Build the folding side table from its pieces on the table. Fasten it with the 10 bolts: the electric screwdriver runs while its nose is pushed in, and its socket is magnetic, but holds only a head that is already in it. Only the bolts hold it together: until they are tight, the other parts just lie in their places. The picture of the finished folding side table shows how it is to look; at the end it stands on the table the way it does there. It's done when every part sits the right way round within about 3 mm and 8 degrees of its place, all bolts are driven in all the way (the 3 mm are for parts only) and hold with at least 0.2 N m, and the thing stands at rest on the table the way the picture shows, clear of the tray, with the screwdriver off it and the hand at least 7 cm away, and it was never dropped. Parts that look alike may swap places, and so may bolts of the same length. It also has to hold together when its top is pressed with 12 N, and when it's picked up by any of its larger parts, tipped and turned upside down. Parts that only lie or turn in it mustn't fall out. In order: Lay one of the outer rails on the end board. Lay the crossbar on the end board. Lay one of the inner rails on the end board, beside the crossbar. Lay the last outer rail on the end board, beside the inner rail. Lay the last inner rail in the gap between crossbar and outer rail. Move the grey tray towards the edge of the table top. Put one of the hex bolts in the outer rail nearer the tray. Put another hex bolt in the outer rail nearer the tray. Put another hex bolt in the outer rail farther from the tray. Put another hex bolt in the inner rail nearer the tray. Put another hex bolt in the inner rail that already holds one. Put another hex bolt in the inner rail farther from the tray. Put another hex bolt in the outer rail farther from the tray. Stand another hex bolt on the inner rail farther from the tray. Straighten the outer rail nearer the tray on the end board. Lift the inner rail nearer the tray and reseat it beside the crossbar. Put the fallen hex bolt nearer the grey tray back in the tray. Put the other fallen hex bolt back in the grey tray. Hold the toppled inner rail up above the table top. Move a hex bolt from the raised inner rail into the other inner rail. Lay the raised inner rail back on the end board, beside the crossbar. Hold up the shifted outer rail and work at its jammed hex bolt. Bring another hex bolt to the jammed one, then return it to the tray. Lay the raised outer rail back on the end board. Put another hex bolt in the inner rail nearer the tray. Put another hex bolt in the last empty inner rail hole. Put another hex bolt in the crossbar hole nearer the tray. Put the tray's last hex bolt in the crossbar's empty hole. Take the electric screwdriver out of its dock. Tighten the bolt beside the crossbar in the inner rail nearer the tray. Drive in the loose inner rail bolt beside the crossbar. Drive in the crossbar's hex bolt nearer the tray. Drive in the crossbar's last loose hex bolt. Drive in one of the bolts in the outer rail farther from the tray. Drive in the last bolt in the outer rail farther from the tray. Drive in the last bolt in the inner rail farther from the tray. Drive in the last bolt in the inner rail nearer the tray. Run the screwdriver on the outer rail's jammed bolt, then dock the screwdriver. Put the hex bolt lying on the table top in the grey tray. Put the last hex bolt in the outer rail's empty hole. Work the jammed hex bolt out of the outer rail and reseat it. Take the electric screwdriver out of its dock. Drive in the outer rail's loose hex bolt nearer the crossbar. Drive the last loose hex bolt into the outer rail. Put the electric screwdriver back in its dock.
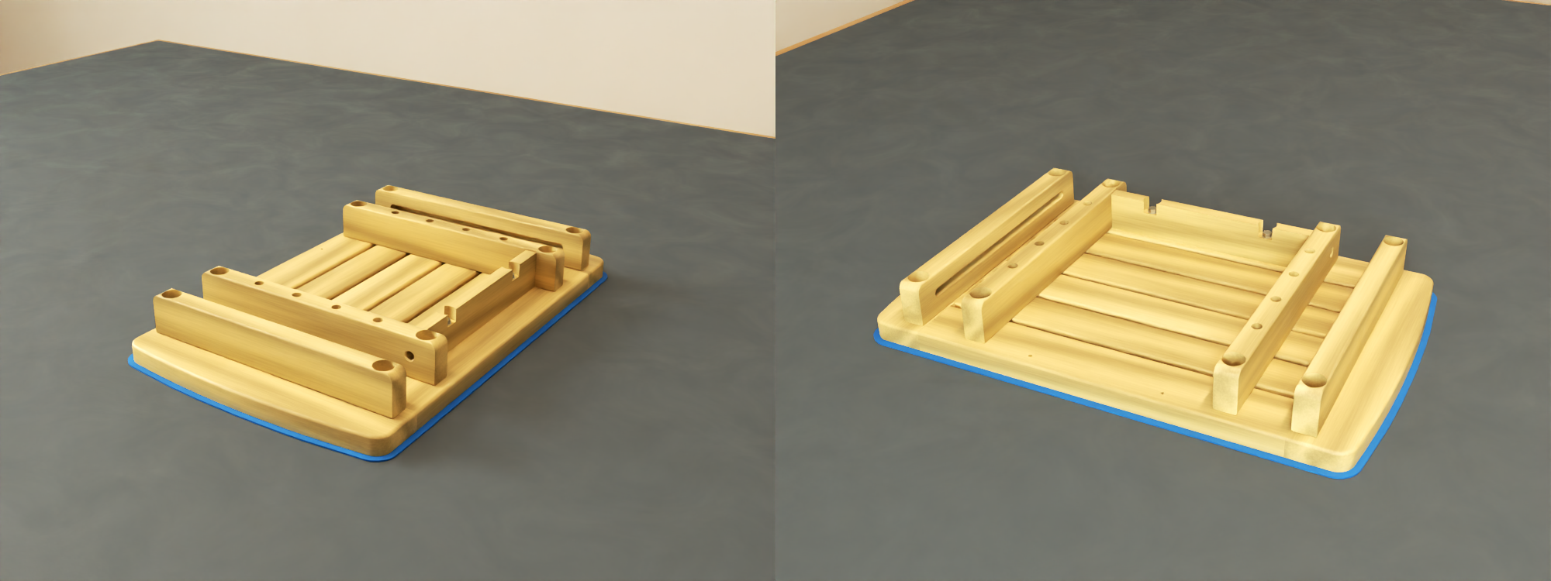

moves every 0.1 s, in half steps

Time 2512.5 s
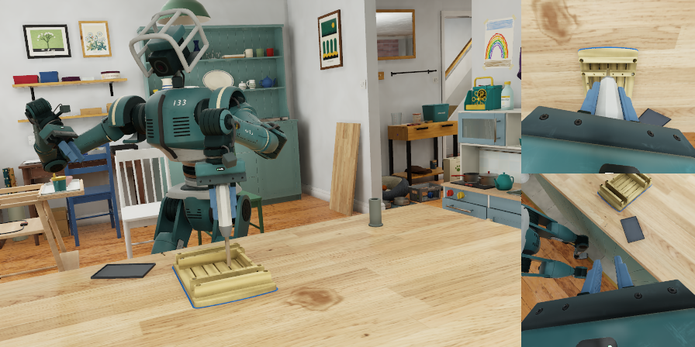C509 R355536612558577474476486404024e303540681 L473564510500600501401500488030e504529577

L412500493
L418504495
L432506496
L455510496
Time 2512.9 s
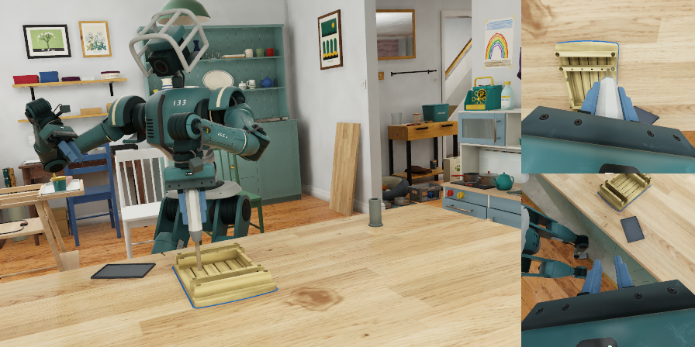C509 R355536612558577474476486404024e303540681 L457566509500600501401500488030e492529573

L475508496
L490504497
hold
hold
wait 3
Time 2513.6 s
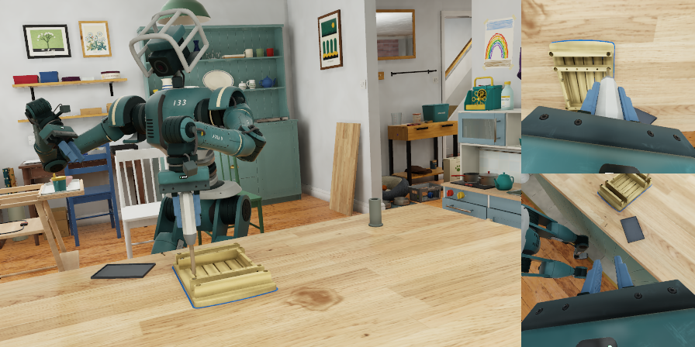C509 R355536612558577474476486404024e303541681 L455567508500600501401500488030e490529573

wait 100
L499500502
L498506503
L498510503
L499512502
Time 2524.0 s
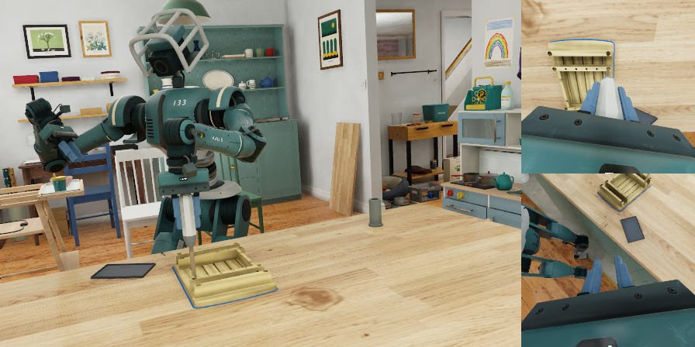C509 R355536612558577474476486404024e303541681 L455568508500600501401500488030e490530573

L500512500
L500512500
L500512500
L499514502
